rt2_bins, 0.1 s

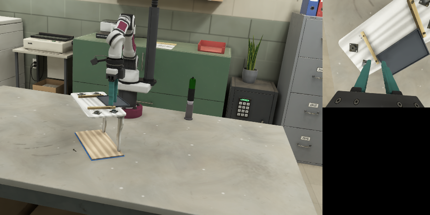R 477 66 224, 0 0 -100, -100 1 0, 31. Camera 1778 473 669, -94 -15 -32, -19 98 9

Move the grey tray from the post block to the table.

0 128 128 128 128 128 86 63
